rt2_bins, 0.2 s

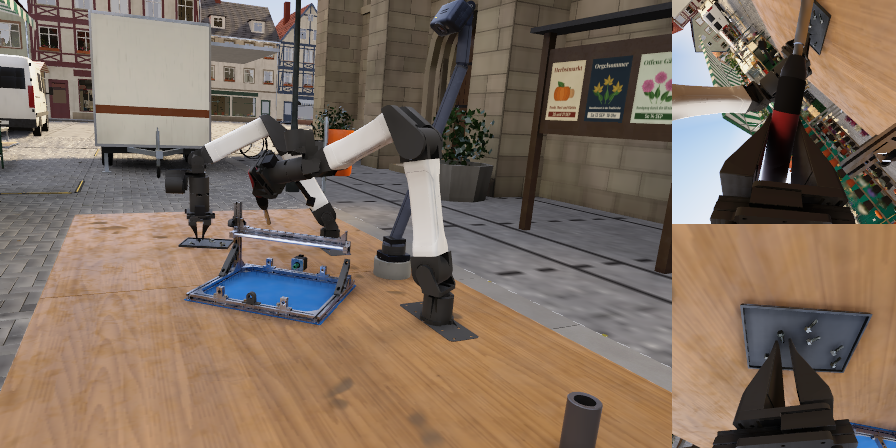R 445 -426 22, -1 0 -100, -99 13 1, 13. L 323 -181 206, 55 -80 -24, 54 56 -63, 31. Camera 655 1112 408, -39 -90 -21, -92 39 5

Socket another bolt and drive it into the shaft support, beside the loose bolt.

0 128 128 123 128 129 130 209 128 128 128 128 128 128 184
